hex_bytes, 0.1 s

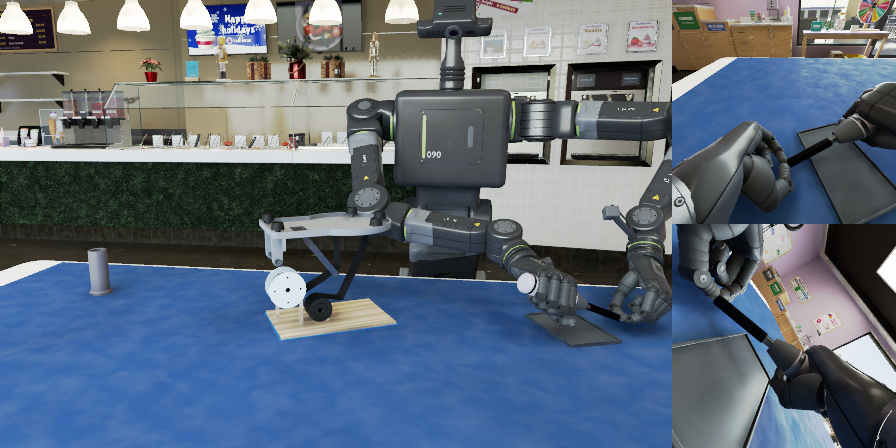R 373 357 859, -14 79 -60, 49 -47 -73, 0, tips 36 63 103, 20 35 71, 5 34 71, -9 30 66, -21 28 65. L 516 370 920, -56 82 -11, -19 0 98, 0, tips 17 -39 107, 19 -52 108, 7 -45 63, -10 -43 56, -22 -42 51. Base. Camera 381, 0 20 98, 100 1 0

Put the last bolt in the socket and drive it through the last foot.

800800800800800800FFF800800800800800800800800800800800800800800800800800800800800800FEA800800800800800800800800800800800800800800800800800800
